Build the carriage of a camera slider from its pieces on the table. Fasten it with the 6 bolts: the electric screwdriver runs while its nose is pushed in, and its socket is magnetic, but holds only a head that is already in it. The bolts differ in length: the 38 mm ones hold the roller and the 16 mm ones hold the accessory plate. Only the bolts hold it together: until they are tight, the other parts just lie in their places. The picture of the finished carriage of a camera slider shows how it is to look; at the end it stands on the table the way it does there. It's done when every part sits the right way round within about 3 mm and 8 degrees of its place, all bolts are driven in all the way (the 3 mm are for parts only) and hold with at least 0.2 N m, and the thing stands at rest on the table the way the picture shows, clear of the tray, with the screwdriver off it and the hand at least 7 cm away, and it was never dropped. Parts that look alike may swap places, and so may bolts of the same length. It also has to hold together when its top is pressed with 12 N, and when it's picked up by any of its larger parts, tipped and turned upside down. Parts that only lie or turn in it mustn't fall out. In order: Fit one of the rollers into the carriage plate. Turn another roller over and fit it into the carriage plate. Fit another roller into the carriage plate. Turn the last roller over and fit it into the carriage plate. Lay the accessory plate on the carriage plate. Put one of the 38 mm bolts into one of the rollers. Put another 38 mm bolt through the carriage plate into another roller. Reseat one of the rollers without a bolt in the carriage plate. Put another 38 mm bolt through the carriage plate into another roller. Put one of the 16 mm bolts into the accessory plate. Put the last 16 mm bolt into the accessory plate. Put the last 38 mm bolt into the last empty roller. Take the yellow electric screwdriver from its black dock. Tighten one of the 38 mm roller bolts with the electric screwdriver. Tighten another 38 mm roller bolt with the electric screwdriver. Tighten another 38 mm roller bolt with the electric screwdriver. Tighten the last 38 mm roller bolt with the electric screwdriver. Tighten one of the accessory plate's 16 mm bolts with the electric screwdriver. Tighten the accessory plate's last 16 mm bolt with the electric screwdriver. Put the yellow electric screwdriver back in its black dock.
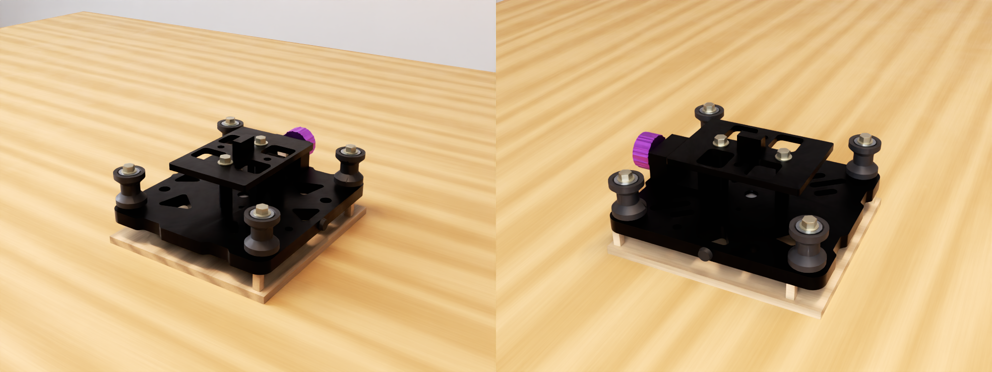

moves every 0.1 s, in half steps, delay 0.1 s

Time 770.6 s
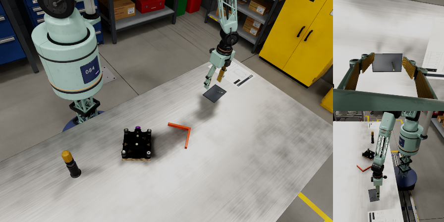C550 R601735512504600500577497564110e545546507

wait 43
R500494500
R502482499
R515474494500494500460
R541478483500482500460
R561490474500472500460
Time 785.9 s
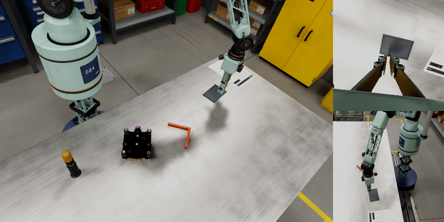C550 R609730491499600495562504578011e547547494

R428490424475532513500
R435490432474532512500
R439492433472530510500
R440492430472530510500
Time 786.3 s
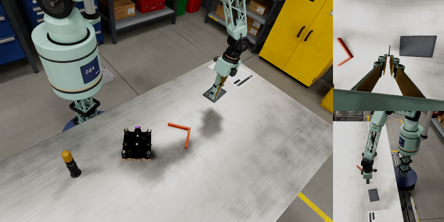C550 R594728475490598483578518560011e545543490

R443492431471530508500
R444492433469530509500
R442494436469528509500
R441496438469526507500
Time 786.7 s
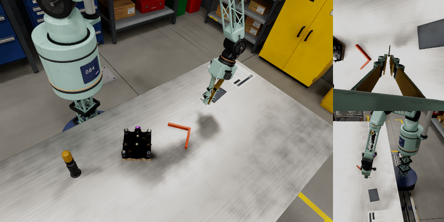C550 R582726461480593470587531538011e545543487

R444496440468526505500
R447496443466524506500
R448496445466524506500
R446494445463524505500
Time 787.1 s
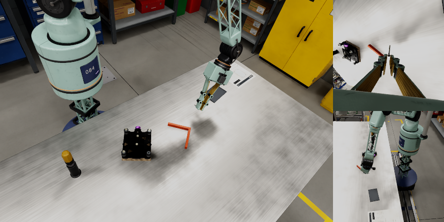C550 R570725448471585457591539514011e546546486

R444490446465522504500
R445490443465522504500
R447492443463520503500
R449494442463520503500
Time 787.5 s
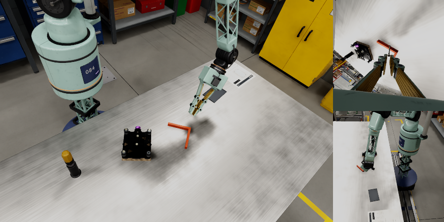C550 R559723437461574445591541490011e548551484

R446494441463520503500
R444494440463520503500
R444492440463518503500
R444492442463518503500
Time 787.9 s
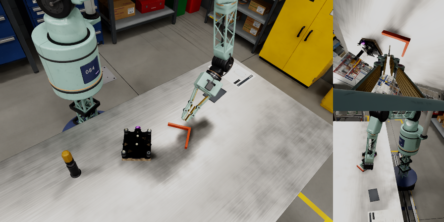C550 R548721425452559436588536467011e551559480

R446492441463516503500
R444492440463516503500
R441490437462516506500
R437488432462518506500
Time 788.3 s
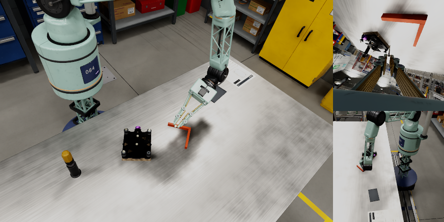C550 R536719413443543430582526449011e553569474

R435488428463516503500
R433488429463516503500
R428488426465516504500
R428492424468516505500
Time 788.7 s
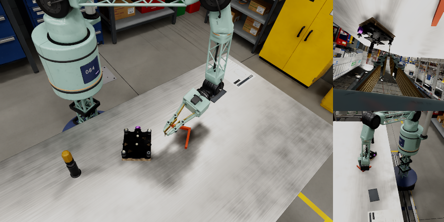C550 R523716399433524430574512434011e554580461

R429500428470516505500
R436512436475514503500
R461526459484508504500
R486532484
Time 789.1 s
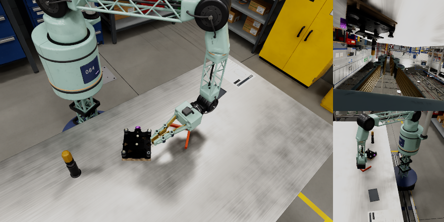C550 R508716384425510435565500424011e551590444

R502522499
R503510501
hold
hold
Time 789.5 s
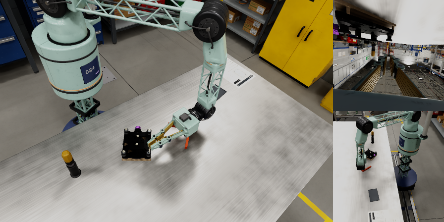C550 R507720382424506435565498424011e551598441

hold
hold
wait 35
R499502503
R497506503
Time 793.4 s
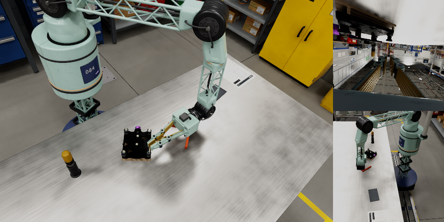C550 R507720382424507435565498424011e551597441

R496510501
R498510501
R499510503
R500508504
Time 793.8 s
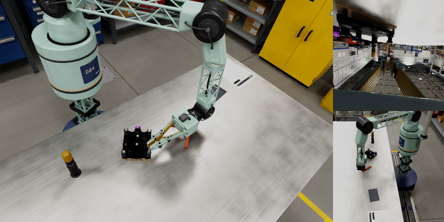C550 R506722382424507435565498424011e551599442

R499508503
R499506498
R499504498
R499504498
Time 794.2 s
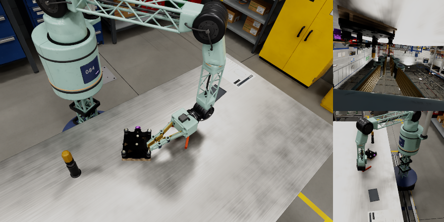C550 R506723383424507435565498424011e552600442

hold
R502502499
hold
hold
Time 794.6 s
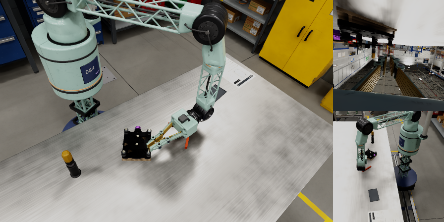C550 R506724383424507435565498424011e551601442

R500502500
hold
hold
hold
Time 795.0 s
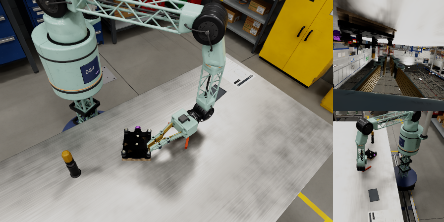C550 R506724383424507435565498424011e552601442

R500502500
R500504500
R500506500
R500506500
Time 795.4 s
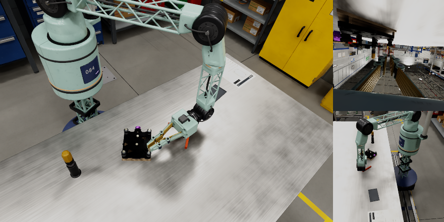C550 R506725383424507435565498424011e552601442

R498506501
R498506501
R500508500
R500510500
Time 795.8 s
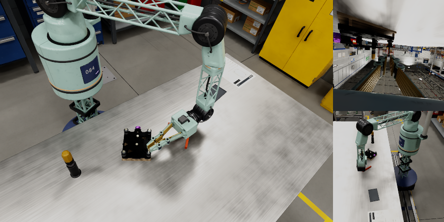C550 R506726383424507435565498424011e552603442

R500512500
R498512501
R500510500
R500510500
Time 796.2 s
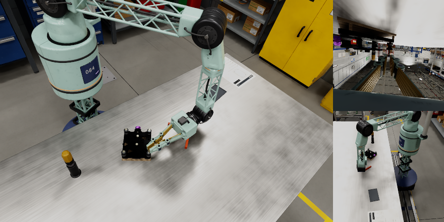C550 R506728383424507435565498424011e552605442

R500508500
R500506500
R500504500
hold
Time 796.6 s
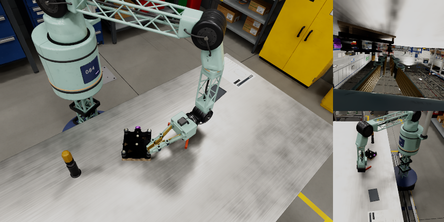C550 R506730383424507435565498424011e552607442

R501502502
hold
R500502500
R500502500
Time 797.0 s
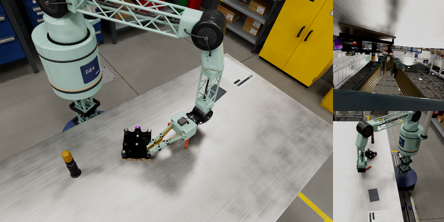C550 R506730383424507435565498424011e552607442

R500504500
hold
R500502500
R500502500
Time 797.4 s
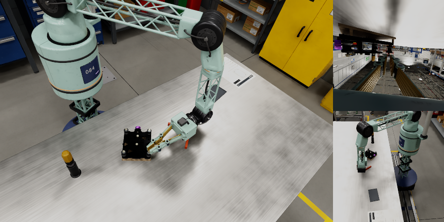C550 R506731383424507435565498424011e552607442

R500504500
R500506500
hold
hold
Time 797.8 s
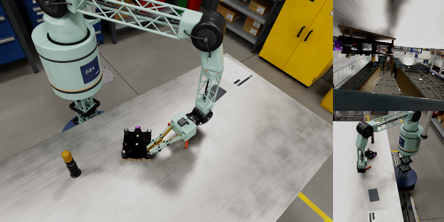C550 R506731383424507435565498424011e552608442

hold
hold
hold
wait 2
R500502500500500500514
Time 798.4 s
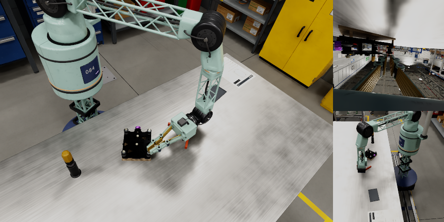C550 R506731383424507435565498424011e552608442

R500502500500500500508
hold
hold
R500498500
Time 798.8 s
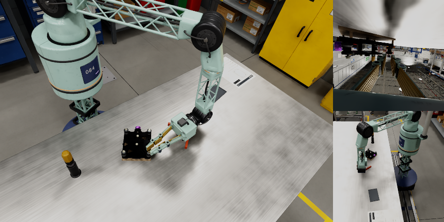C550 R506732383424507435565498424019e552609442

R506492504
R514486510
R521480516
R521480516
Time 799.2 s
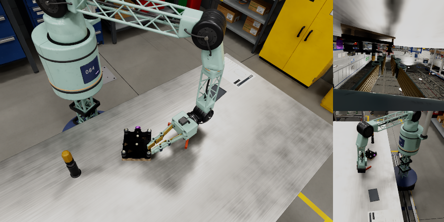C550 R508730384424507435565498424019e552607443

R515486512
hold
hold
hold
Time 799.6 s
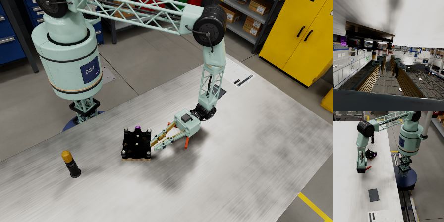C550 R510728386424507435565498424019e553605446

hold
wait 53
B501502500
B503507500
B506515500
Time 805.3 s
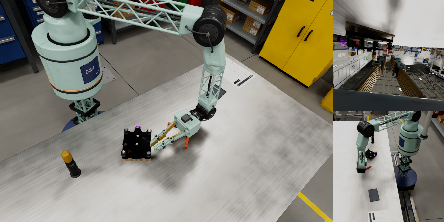C550 R510728386424507435565498424019e553605446

B509523500
B512530500
B514537500
B516544499
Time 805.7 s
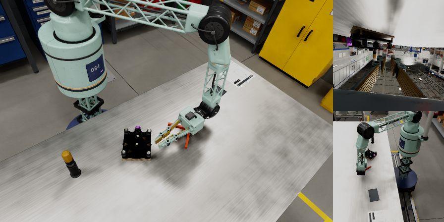C550 R518728392424507435565498424019e560605451

B519550499
B522555499
B523559500
B524563500
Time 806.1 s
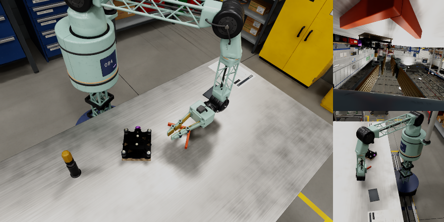C550 R534728405424507435565498424019e577605464

B525566500
B526568499
B527569499
B527571499
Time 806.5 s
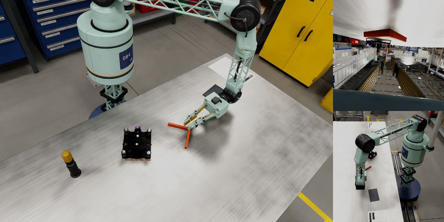C550 R556728423424507435565498424019e599605482

B526570500
B526569500
B526567500
B525564499
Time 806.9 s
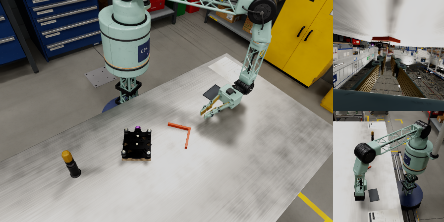C550 R580728442424507435565498424019e623605501

B523560499
B521556499
B519552500
B517546500
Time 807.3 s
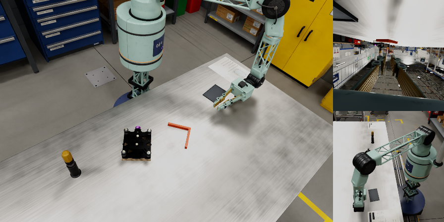C550 R601728459424507436564498423019e644605518

B515539500
B512532500
B509525500
B507517500
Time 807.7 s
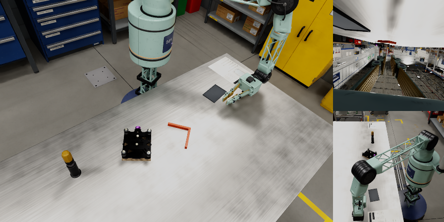C550 R616728470424507436564498423019e658605529

B504510499
hold
hold
hold
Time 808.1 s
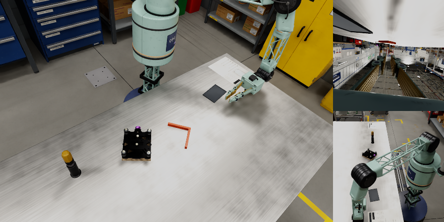C550 R619727473424507436564498423019e662605532

hold
R500500500
hold
hold
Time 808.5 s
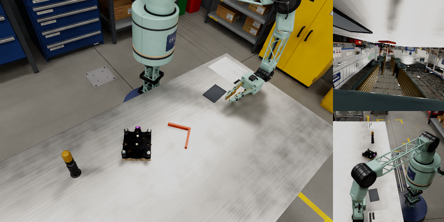C550 R619728473424507436564498423019e662605532

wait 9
R500498500
R497488499
R492476495500502500540
R464468477502506499540
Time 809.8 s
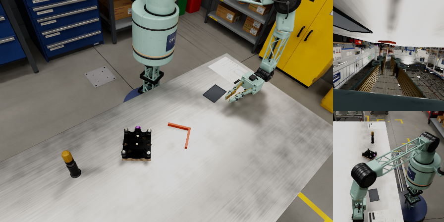C550 R619727473424507436564498423019e662604532

R434470458503514497540
R414474444504520494540
R408476442504526492528
R407478443505528490500
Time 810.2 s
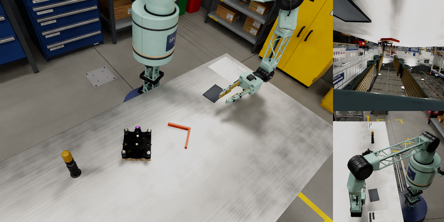C550 R607721466419510442558498419049e658595520

R405480443504530488500
R405484443503530486500
R405486443501532485500
R407484445499534481500
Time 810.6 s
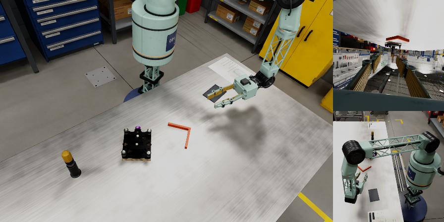C550 R587717454411518459541496409062e645584497

R408484446499534479500
R411480450496534478500
R414480451494534479500
R419484453494534479500
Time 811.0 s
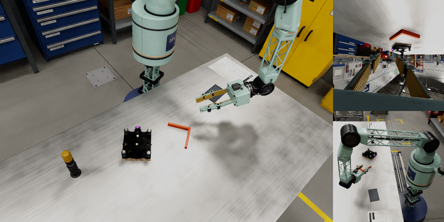C550 R568713443407531481517491402062e626572475

R421488452494532479500
R420486451492532479500
R418482451492532477500
R419484453490532478500
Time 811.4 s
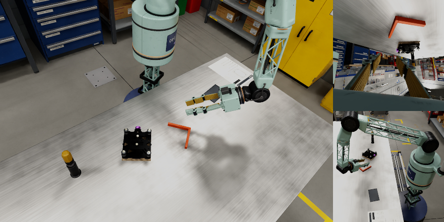C550 R550710434410544501492486401062e603560458

R420484457490532478500
R425484457489532481500
R424480455489532481500
R424484455487532481500
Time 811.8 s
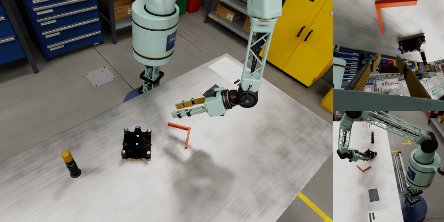C550 R533707425420557518466482408062e578548446

R424486455486530480500
R422486456484530480500
R421484454485532482500
R418486451485532482500
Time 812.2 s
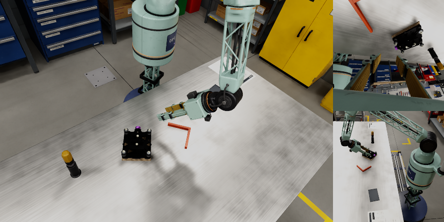C550 R517704416434570529444480420062e554538440

R417486447483530483500
R415486448483530483500
R413486449483532483500
R410484448481532483500
